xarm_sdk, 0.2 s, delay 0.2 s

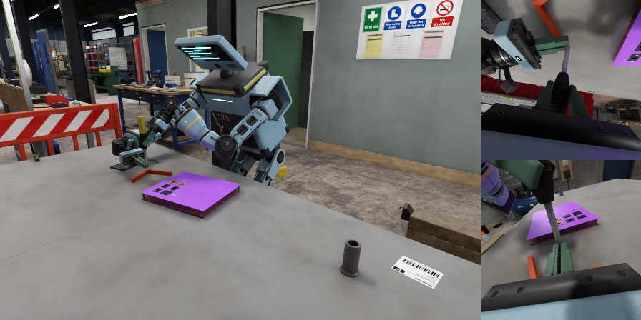R 615 -29 71, -12 96 -24, 99 13 0, 3. L 613 -18 182, 69 -12 -71, 17 99 0, 30. Base. Camera 1184 1174 523, -66 -68 -32, -71 70 0
right.set_servo_cartesian([615.0, -29.3, 70.9, -179.8, -76.3, 97.2])
right.set_gripper_position(22)
left.set_servo_cartesian([613.5, -18.2, 182.1, 179.8, 44.6, 170.1])
left.set_gripper_position(232)
base.move(0.0, 0.0, 0.0)

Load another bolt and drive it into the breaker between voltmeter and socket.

right.set_servo_cartesian([615.0, -29.3, 71.1, -180.0, -76.4, 97.3])
right.set_gripper_position(129)
left.set_servo_cartesian([613.0, -18.0, 182.6, 179.8, 44.4, 170.1])
left.set_gripper_position(2)
base.move(-0.1, 0.2, 0.0)
